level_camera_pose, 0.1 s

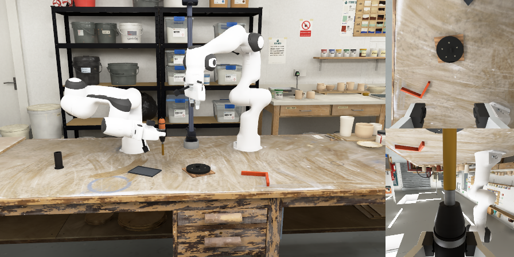R -153 397 1537, 93 21 31, -31 0 95, 32. L 9 268 1576, -1 100 -1, -34 1 94, 55. Camera 618, 0 24 97, 100 0 0
R462599634593521531469500595032 L502567644499600499466501594055

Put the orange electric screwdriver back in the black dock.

R449600634594521528471500596022 L503567644500600499466501594055
